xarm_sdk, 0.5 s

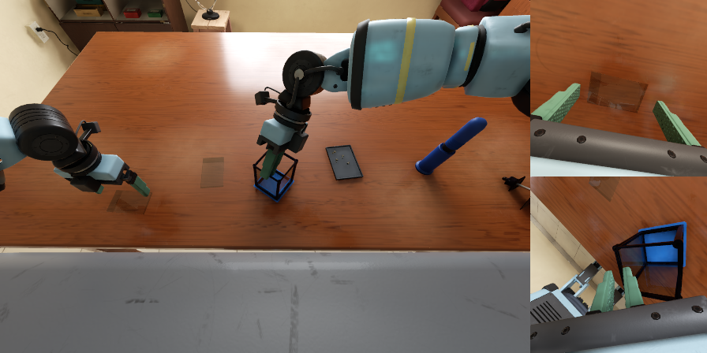R 433 -7 875, -40 31 -86, 69 -52 -51, 15. L 418 357 810, 0 0 -100, -7 -100 0, 110. Base. Head 0 60. Camera 186 0 1279, 50 0 -87, 0 -100 0
right.set_servo_cartesian([432.7, -7.4, 875.2, -149.6, -0.4, 52.6])
right.set_gripper_position(116)
left.set_servo_cartesian([418.4, 356.7, 809.9, 179.8, 0.2, -3.7])
left.set_gripper_position(850)
base.move(0.0, 0.0, 0.0)
head.move(0.0, 60.0)

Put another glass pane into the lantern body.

right.set_servo_cartesian([436.5, -16.0, 904.9, -150.3, -0.3, 52.6])
left.set_servo_cartesian([422.1, 356.8, 792.5, 179.8, 0.2, -3.7])
base.move(0.0, -0.1, 0.0)
head.move(-0.2, 59.9)
